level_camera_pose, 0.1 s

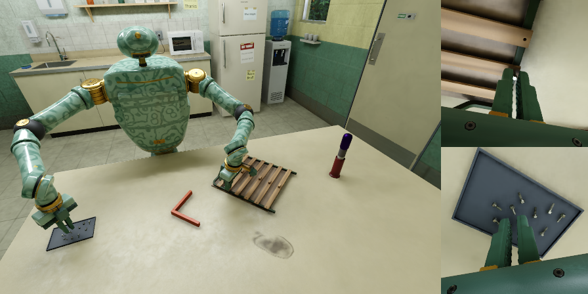R -578 654 478, 0 100 0, 46 0 89, 9. L 12 654 671, -15 98 11, -56 1 -83, 6. Base. Camera 692, -2 55 83, 100 3 0
R355664370500600500546500589009 L503663418485598511444501417006 B500500500

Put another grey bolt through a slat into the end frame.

R355664370500600501546499589009 L503664418485598511444501417005
